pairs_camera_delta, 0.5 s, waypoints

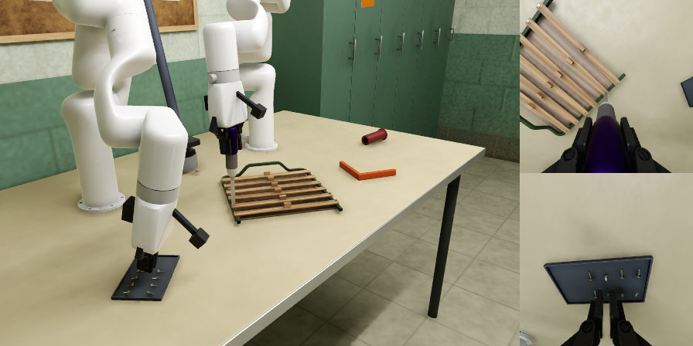R -220 167 833, -23 87 43, -17 40 -90, 8. L -73 -76 1059, 8 94 32, -54 31 -78, 36. Camera 512, -2 -93 -37

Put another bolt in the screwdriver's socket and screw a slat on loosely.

R: position x=+1 y=+8 z=+4 grip=+1 | L: position x=+0 y=-1 z=+4 rotation rx=-1.4 ry=+0.1 rz=-0.1 grip=-36
